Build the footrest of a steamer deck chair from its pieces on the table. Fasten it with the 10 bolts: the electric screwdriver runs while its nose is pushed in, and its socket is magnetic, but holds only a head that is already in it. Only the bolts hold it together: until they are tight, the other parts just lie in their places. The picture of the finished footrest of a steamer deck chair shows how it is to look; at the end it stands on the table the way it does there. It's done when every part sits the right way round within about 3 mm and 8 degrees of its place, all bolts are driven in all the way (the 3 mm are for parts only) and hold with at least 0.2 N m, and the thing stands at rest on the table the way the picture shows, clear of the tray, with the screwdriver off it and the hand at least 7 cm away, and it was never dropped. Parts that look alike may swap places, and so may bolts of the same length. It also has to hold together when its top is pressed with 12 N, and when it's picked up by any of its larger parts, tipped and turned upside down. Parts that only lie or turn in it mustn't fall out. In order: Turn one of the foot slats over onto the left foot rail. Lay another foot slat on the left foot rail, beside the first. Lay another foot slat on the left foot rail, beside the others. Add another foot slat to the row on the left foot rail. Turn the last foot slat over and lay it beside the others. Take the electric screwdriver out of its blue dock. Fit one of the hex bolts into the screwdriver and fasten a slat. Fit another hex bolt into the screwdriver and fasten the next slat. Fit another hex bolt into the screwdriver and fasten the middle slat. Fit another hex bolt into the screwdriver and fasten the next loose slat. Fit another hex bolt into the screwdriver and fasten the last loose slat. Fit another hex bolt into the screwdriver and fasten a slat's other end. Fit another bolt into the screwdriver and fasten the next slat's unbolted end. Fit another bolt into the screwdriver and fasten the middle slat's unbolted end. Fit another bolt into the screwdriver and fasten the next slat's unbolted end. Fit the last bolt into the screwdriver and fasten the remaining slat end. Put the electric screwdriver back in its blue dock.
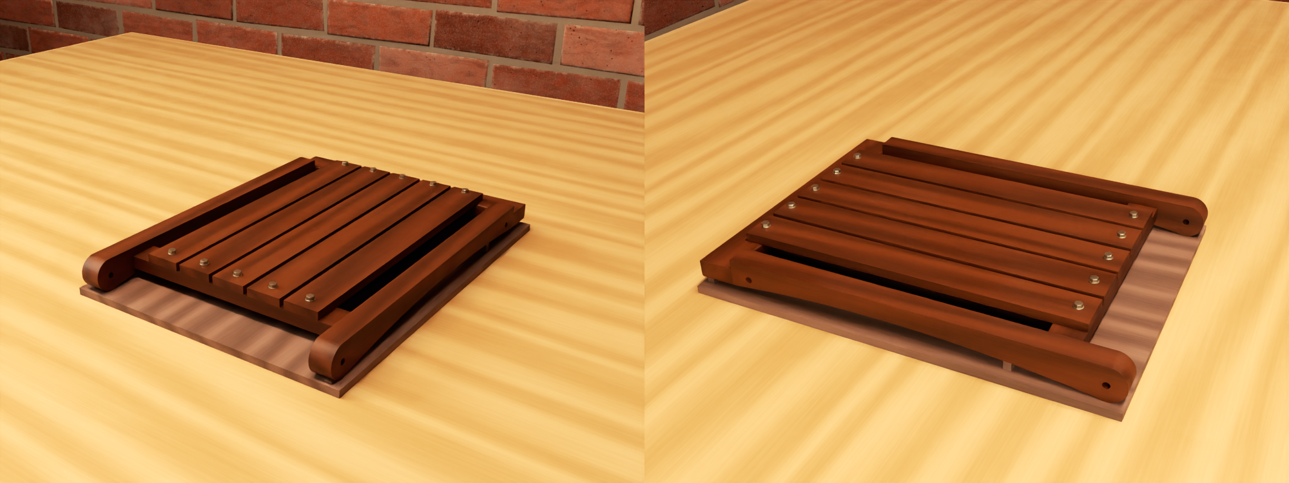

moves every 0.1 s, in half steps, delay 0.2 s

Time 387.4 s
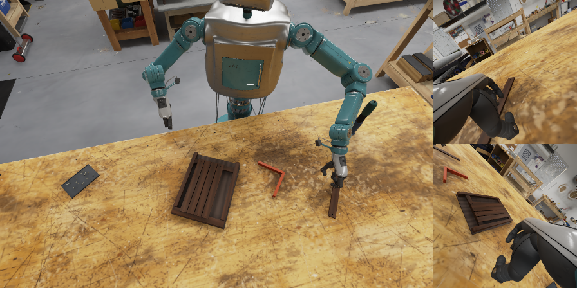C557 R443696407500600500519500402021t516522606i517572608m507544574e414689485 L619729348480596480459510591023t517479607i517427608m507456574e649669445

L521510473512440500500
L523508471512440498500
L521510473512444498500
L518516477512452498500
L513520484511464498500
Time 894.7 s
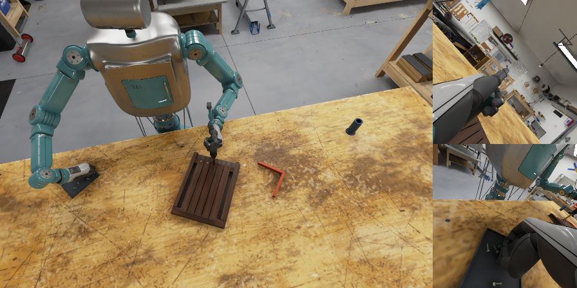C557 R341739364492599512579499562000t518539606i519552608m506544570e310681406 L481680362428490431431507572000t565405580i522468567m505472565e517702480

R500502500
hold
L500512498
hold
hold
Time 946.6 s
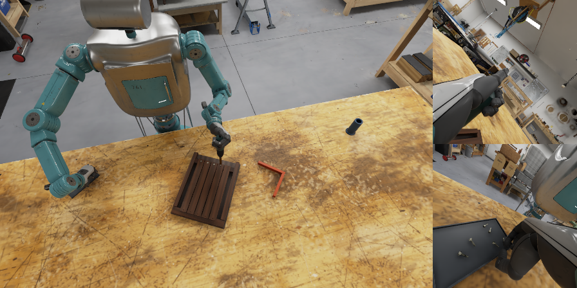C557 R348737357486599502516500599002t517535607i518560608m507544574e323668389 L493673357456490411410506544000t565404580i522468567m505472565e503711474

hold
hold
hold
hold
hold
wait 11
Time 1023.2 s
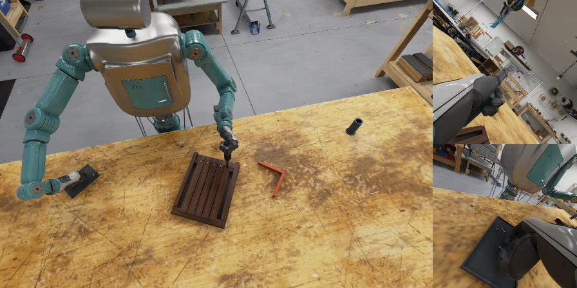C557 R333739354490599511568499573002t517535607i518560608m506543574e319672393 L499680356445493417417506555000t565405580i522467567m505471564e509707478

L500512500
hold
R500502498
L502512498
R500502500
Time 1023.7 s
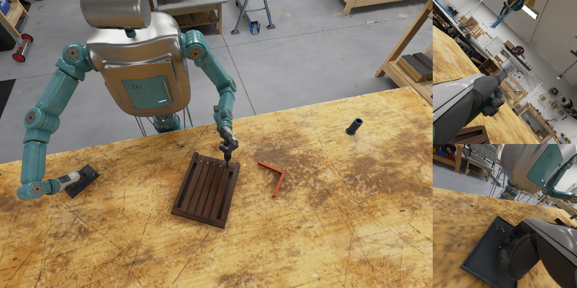C557 R333739354490599511568499573002t517535607i518560608m506543574e319672393 L498680356445493417417506555000t565405580i522467567m505471564e509707478

Rt500504500i500495500
R500504500
Ri500495500
R500502500i500495500
Rt500501500 L500512498
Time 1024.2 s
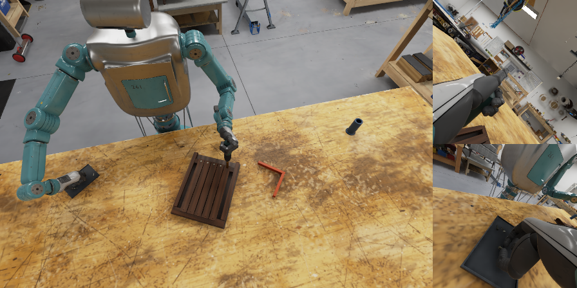C557 R333739354490599511568499573000t517538606i519556608m506543574e319672393 L499680356445493417417506555000t565405580i522467567m505471564e509707478

Rt500502500i500497500
Rt500503500
Rt500501499i500498499
Ri501497498m500500497 L502512500
hold
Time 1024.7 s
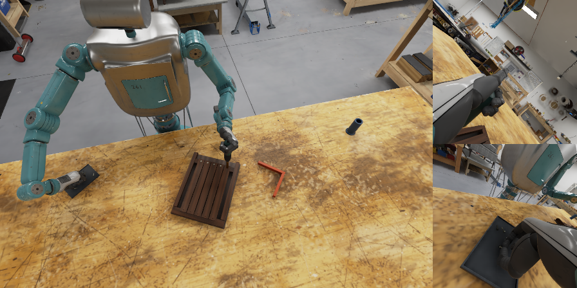C557 R333739354490599511568499573000t517540606i519553608m506543574e319672393 L498680356445493417417506555000t565405580i522467567m505471564e509707478

Rt501502499i501497498m500500497
Ri500497499m500500497
R502494498m500500497 L500512498
R502486498i500498499
R500480498
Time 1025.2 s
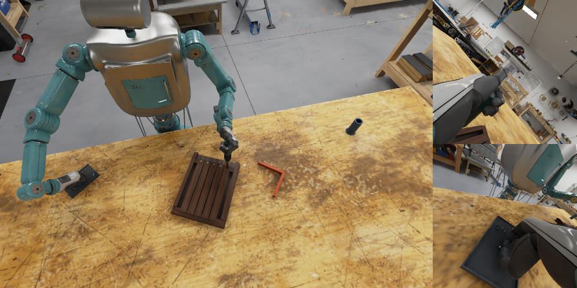C557 R333739354490599511568499573000t518539606i519552608m506543569e319672393 L499680356445493417417506555000t565405580i522467568m505471564e508708478

R500480500t500502499
R500486500m500500501
hold
hold
hold
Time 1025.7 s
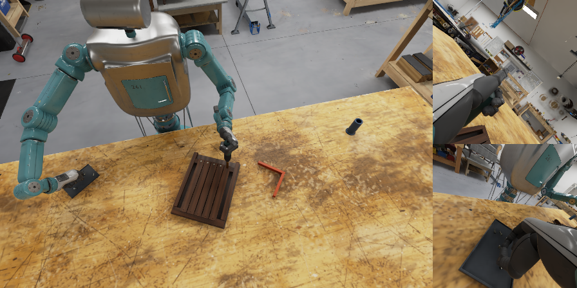C557 R333735354490599511568499573000t518539606i519552608m506543568e316670394 L498680356445493417417506555000t565405580i522467568m505471564e509707478

hold
L502510498
Rm500500501 L502502500
L498496500498500500500
L476502496500500488500
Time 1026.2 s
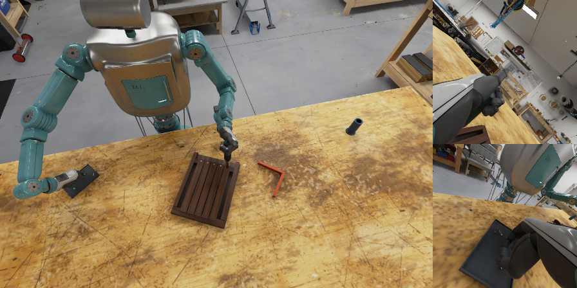C557 R333735354490599511568499573000t518539606i519552608m507543569e317670394 L499680356445493417417506555000t565405580i522467568m505471564e509707478

L452512494500500474500
R500500500 L440520494501500468500
L438524496502500466500
L438528496504500464500
L444528495504502466500
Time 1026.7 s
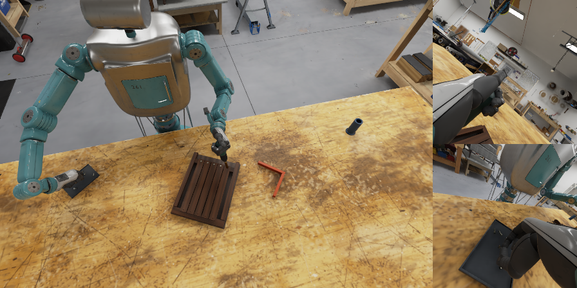C557 R333735354490599511568499573000t518539606i519552608m507543569e316670394 L487683355445506417420524555000t565405580i522467568m505471564e504710476

L462512496502502478500
Rt500501500 L482496499
hold
L496494501
R500500500
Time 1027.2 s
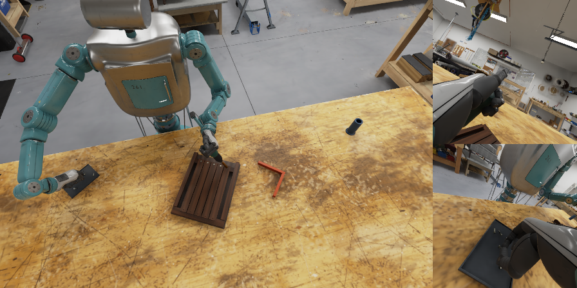C557 R333735354490599511568499573000t518539606i519552608m507543569e316670394 L479685355446516417425536556000t565405580i522467567m505471564e501711474

L500498500
hold
hold
L500500500
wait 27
Rt499502499
hold
hold
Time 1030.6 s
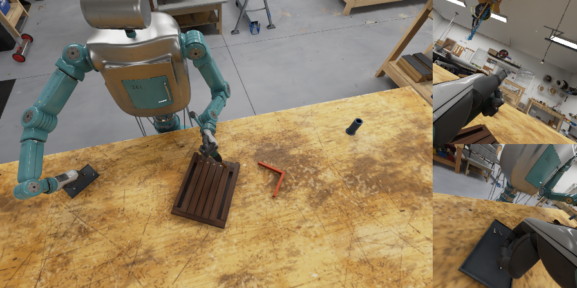C557 R333735353490599511568499573000t518539606i519552608m507543569e317670394 L479685354446515417425536556000t565405580i522467567m505471564e501711474

Rt500501499
hold
hold
hold
hold
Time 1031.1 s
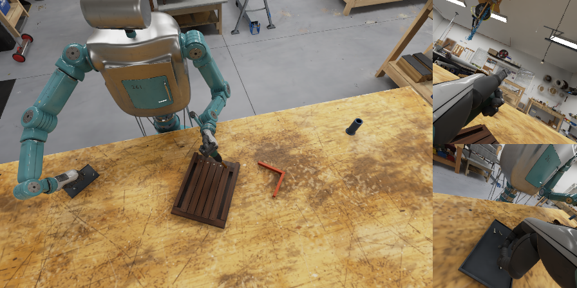C557 R333735353490599511568499573000t517539606i519552608m507543569e317670394 L479685354446515417425536556000t565405580i522467567m505471564e501711474

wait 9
R500498500 L498496500
R500494500 L496488501e509496495
R504490501502502502500 L491480503
R510484504504504503500 L485474504500502500500e514496490
R517480507508508503500 L477468506500506502500
R524478512511512506500 L467470513499508506500
R536478516515514509500 L461474518499512508500
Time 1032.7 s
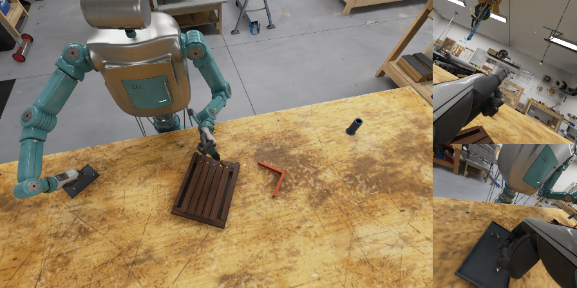C557 R335732354488598514570498571000t517539606i519552608m507543569e316670394 L475680355444514418426535557000t565405580i522467567m505471564e503711472

R545482520521518509500 L460480520496514510500
R549484520523522510500 L462482520496516512500
R551486521525524510500 L460484522496516512500
R549488520525524510500e518500491 L458484521496516512500e501500504
R550488518523522508500t501502500 L458484519498516512500
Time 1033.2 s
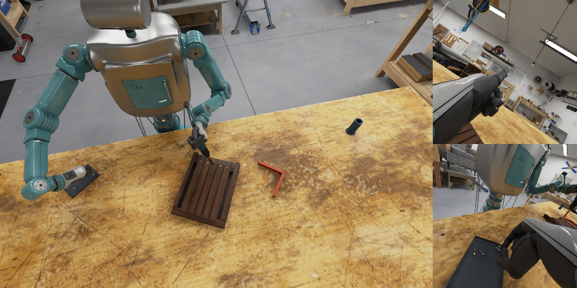C557 R347727360484593534582493557000t517539606i519552608m507543569e320671392 L464674361433505426430530565000t565405580i522467567m505471564e502711473

R550486516523522506500 L458484519498516512500
R550488518525524506500 L456482519496516510500
R550490518525524506500e515508496 L454484521496516510500
R550490516526524504500t500501499 L452482520496516510500
R550488516526524502500 L452482519498516510500
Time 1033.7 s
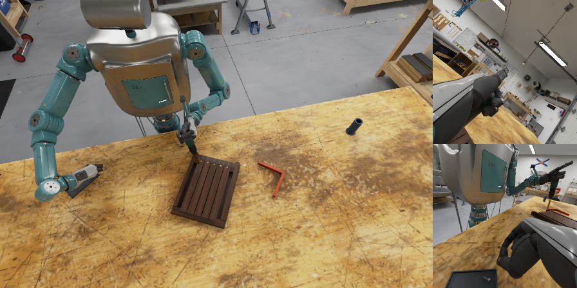C557 R360723365487581557592489536000t518539606i519552608m507543569e324673391 L453670366424495436437524573000t565405580i522467567m505471564e500712474

R548488518526522502500 L454482519499516508500
R546488518526522502500 L454482519499516508500
R548488516526522502500 L453480517497516508500e496500487
R546488516526522500500 L453480515499516508500
R544490513527522498500 L453480515499516506500
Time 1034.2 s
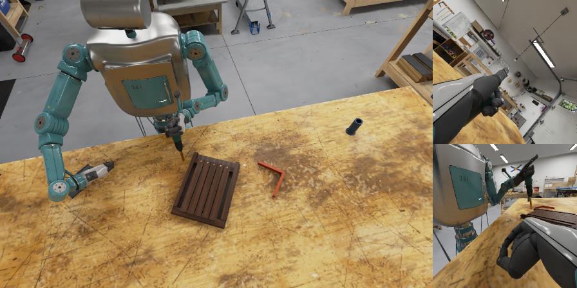C557 R374719370499565576598485513000t518539606i519552608m507543569e327677392 L440665372416486448446521581000t565405580i522467567m505471564e497713472

R544490513529520499500 L453480515499514504500e494504477
R546490514529520499500 L451478514499514504500
R546488514529520499500 L451478512501514504500e489504470
R544490513529520499500 L450476510502514502500e487502466
R544490513529520499500 L450476508502512502500e484502463
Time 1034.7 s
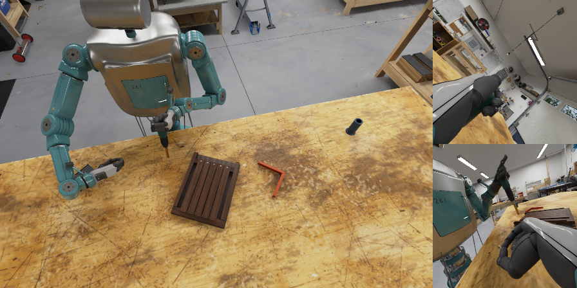C557 R387715374515543589598484491000t518539606i519552608m507543569e329682394 L427659376411480459456518588000t565405580i522467567m505471564e493714466

R544490513529518497500 L450476508504510501500
R544490513531518497500 L452476506504510499500
R544490513531518497500 L451474502505510497500e480496452
R540490513529516497500 L449474500507508495500e476494447
R538492512529516495500 L450472498509508495500
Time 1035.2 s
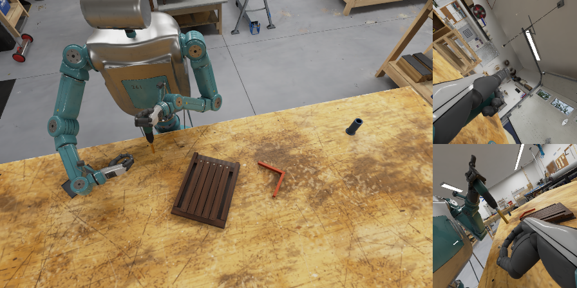C557 R399712378531517593595487471000t518539606i519552608m507543569e330688399 L413653378408480467464515592000t565405580i522467567m505471564e487714456

R539492510531514495500 L454472495511506494500
R541490511531514495500e510532528 L455472491511504492500
R539488510529512497500 L457476491512502490500e461482441
R533486511525510496500e507532532 L465482492512502490500e474482449
R527484508521510497500 L477490494510500491500e488484460
